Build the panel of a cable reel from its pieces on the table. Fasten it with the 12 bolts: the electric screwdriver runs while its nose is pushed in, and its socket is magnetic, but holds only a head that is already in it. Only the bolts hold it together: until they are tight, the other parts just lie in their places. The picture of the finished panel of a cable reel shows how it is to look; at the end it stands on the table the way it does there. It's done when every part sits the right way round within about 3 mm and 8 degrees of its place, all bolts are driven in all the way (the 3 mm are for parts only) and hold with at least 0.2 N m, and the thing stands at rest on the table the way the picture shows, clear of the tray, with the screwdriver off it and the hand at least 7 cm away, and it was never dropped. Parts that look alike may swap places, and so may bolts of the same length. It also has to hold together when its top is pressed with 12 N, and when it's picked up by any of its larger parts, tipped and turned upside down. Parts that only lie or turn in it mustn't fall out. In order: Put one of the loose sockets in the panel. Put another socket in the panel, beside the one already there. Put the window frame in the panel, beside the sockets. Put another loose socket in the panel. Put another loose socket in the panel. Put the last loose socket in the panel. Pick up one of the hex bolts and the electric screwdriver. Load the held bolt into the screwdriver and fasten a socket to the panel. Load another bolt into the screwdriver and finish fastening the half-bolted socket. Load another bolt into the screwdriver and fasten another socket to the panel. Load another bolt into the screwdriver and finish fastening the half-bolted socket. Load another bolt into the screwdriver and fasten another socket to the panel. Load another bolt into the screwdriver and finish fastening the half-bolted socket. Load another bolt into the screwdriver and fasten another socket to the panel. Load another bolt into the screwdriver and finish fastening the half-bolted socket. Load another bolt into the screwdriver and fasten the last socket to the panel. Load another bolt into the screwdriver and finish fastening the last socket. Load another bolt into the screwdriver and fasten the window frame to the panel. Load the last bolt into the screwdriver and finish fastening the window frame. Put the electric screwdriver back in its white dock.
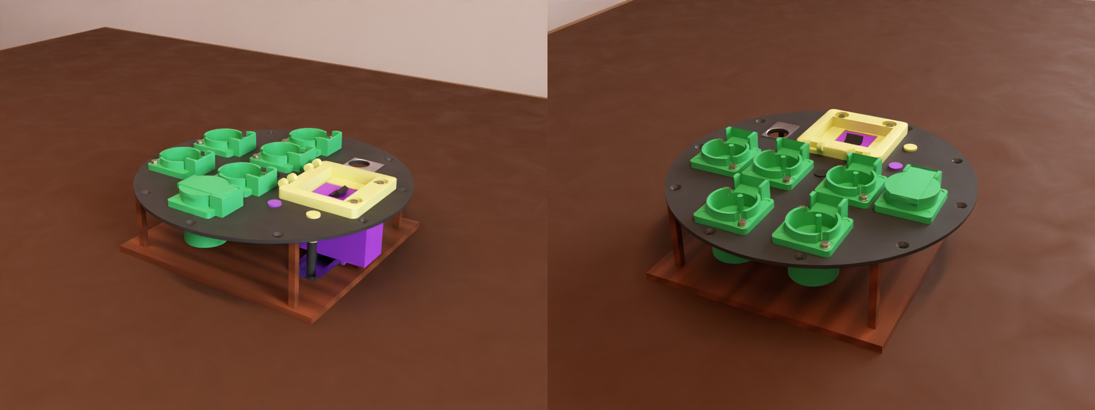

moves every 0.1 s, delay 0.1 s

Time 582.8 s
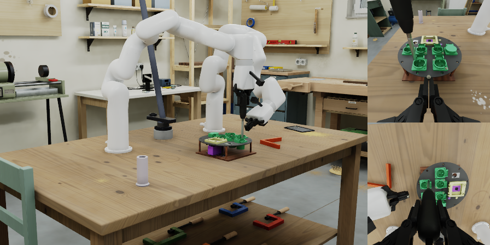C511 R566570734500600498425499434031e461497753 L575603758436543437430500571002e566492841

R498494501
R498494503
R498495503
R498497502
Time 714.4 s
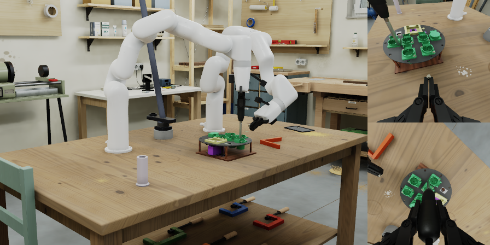C511 R563571725501600499482499402031e459495748 L581604764425551458451500587002e572495839

L489497485497500504500
L495499493498500503500
L498500497
hold
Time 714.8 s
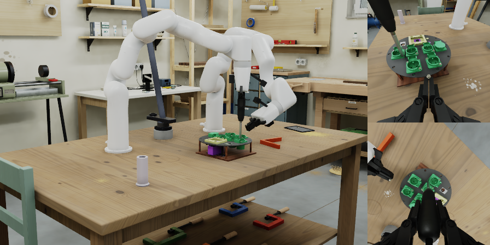C511 R563572725501600498483498402031e459495748 L576603757421544456451500587002e574497837

L501500500
hold
hold
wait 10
R499504500
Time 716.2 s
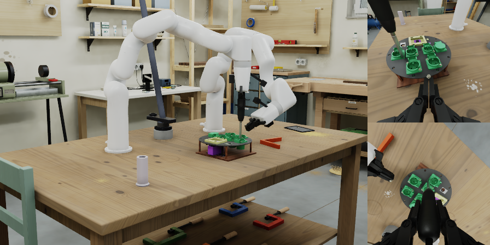C511 R563572725501600498482499402031e459495748 L576603757421543456451500587002e575497837

R499502500
R499500500
R499499500500499500500
R499499500500497500500
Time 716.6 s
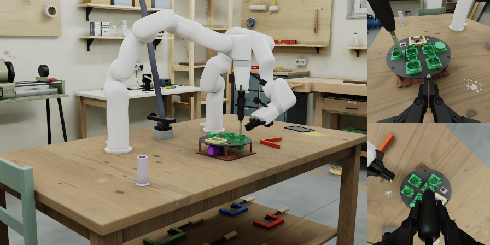C511 R563571725501600498482499402031e458495748 L576603757421543456451500587002e575497837

R499498500500497500500
R500497500500498500500
R500494500
R500492500
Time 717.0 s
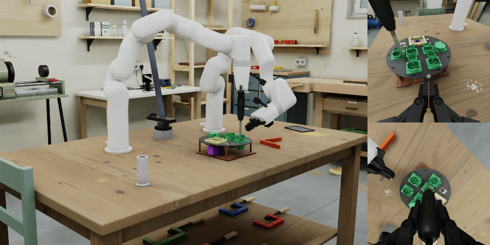C511 R562571725502600498485499401031e458494748 L576603757421543456451500587002e575497837

R499491500
R497493500
R497493500
R497495501
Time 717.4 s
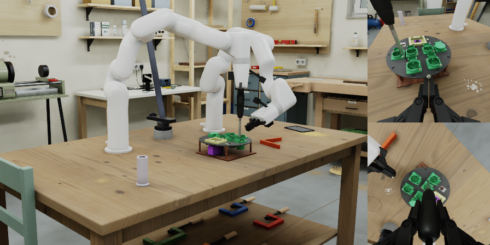C511 R562567725501600498485499401031e457494747 L576603757421543456451500587002e575497837

R497497501
hold
hold
hold
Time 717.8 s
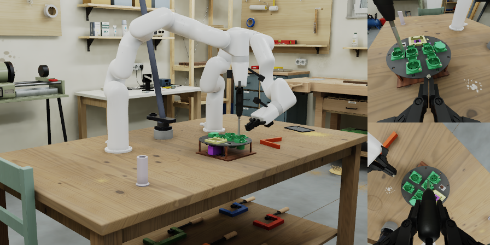C511 R561566726501600498486499401031e455493747 L576603757421543456451500587002e575497837

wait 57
R501497500
R501495501500501500500
R502492505500504500500
R503490509500507500500
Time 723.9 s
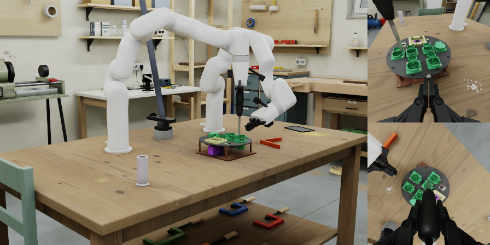C511 R561566726501600498485499401031e456494747 L576603757421543456451500587002e575497837

R505490515500510500500e504502508
R506492518500514500500
R507493522500516501500
R508492521500517500500
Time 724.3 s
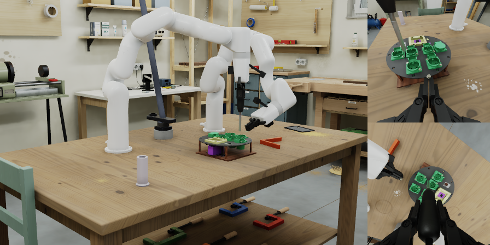C511 R563562732501600499470499405031e457494750 L576603757421543456451500587002e575497837

R507493523500517500500
R507493523500517500500
R507494523500517500500
R508494522500517500500
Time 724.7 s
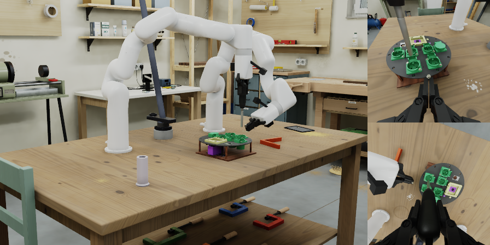C511 R566559741500600498447499415031e460496753 L576603757421543456451500587002e575497837

R508494523500517500500
R507495522500517500500
R507494520500516500500
R507494517500514500500
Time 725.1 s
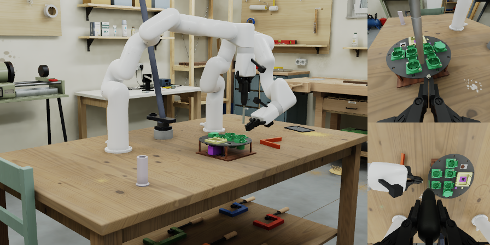C511 R569557751500600498427499432031e463498756 L576603757421543456451500587002e575497837

R505496514500510500500
R503497509500507500500
R502498504
hold
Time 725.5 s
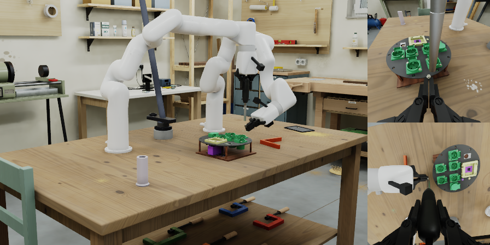C511 R572555757500600498417499445031e465501758 L576603757421544456451500587002e575497837

R500498500
hold
hold
hold
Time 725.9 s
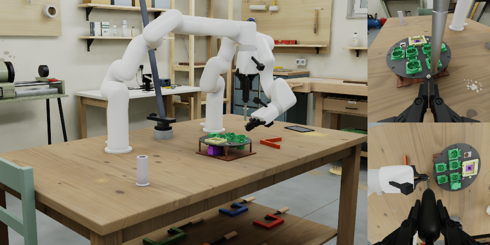C511 R572555757500600498416499446031e466501758 L576603757421543456451500587002e575497837

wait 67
R500500500
R501503498
R502506497
R502507496
R502507497
